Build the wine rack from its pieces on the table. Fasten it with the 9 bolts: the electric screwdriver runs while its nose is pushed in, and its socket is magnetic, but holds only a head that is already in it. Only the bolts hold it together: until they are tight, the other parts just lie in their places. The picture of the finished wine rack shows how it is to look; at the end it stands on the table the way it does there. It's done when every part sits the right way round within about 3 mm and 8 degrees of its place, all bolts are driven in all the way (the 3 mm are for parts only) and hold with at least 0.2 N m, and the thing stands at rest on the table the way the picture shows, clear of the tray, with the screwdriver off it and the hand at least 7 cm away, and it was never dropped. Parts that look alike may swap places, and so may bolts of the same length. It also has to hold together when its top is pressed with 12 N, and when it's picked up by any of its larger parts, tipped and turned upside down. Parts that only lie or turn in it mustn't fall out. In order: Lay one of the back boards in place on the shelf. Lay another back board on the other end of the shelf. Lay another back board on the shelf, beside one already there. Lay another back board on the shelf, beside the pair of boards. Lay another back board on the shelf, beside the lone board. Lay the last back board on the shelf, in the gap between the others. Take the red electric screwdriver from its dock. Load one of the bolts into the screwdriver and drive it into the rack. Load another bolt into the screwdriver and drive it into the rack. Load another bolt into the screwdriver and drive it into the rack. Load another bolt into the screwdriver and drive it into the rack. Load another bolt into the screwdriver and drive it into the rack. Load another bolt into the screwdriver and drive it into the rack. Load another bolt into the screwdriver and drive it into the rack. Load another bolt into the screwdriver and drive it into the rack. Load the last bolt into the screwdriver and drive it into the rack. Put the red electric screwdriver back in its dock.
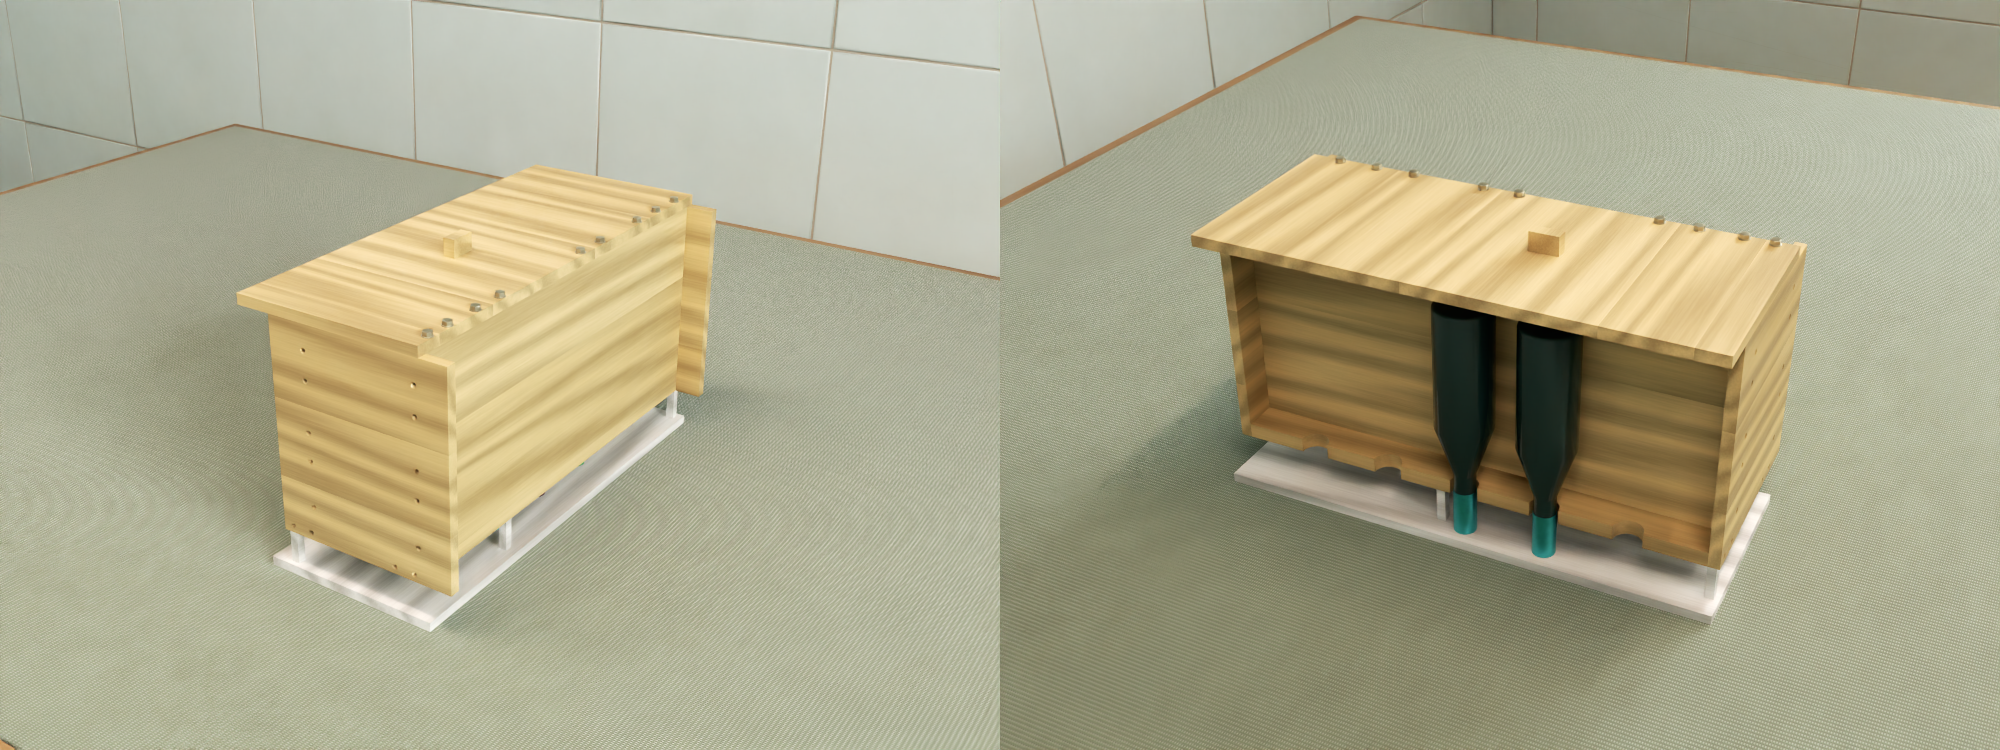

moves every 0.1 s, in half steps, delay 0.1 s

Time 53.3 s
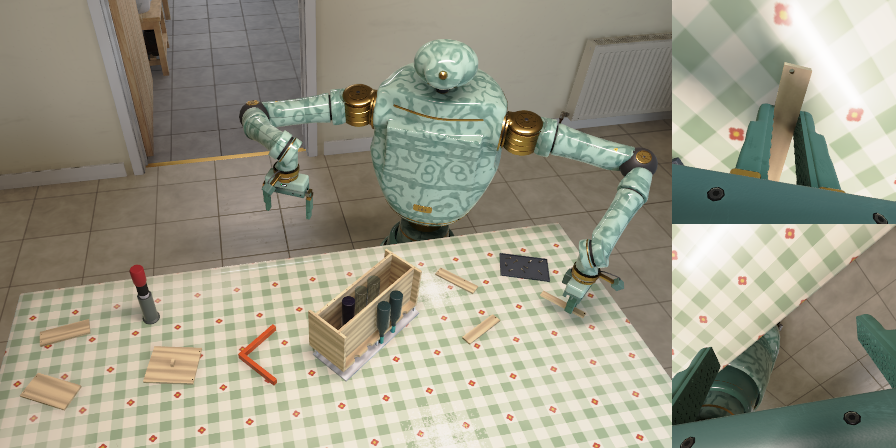C542 R471770558500600500405500530110e442731624 L663814511499600500423499437018e706730565

L407460513501564499500
L404460512501564501500
L404462512501564501500e471494449
L404462512501564501500
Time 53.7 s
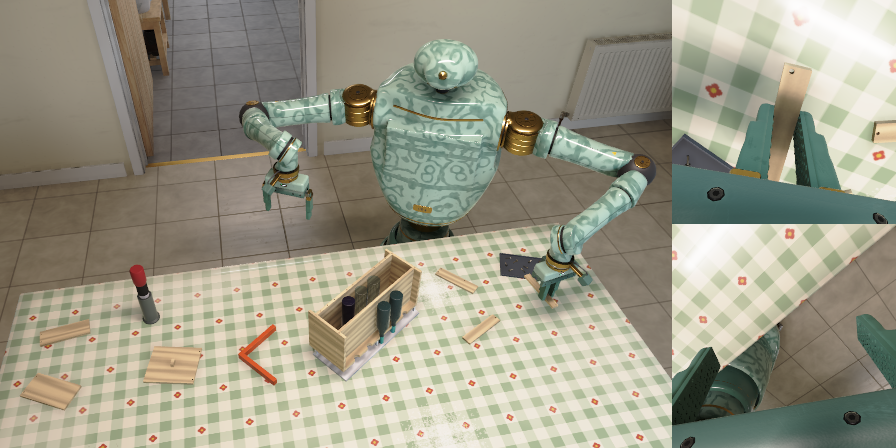C542 R472770558500600500405500530110e442731624 L644806514499600501403499474018e701730556

L406460514500564500500
L405458517500564500500
L406458514501564501500e446486436
L404462512501564501500
